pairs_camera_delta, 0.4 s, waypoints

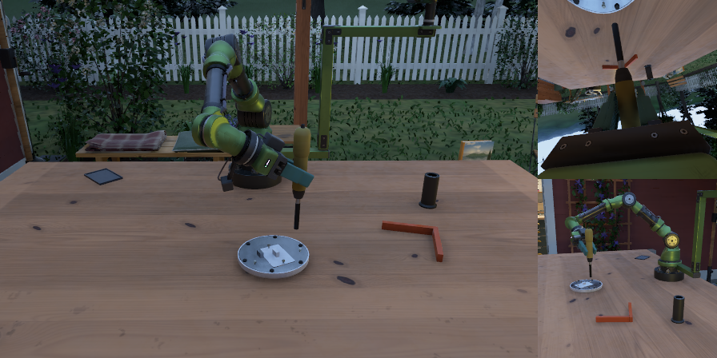R 69 -8 921, 81 38 46, -32 -38 87, 33. Camera 539, 0 -92 -38

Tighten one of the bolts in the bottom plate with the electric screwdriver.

position x=-67 y=+26 z=-42 rotation rx=+0.0 ry=+1.7 rz=+1.2 grip=-33
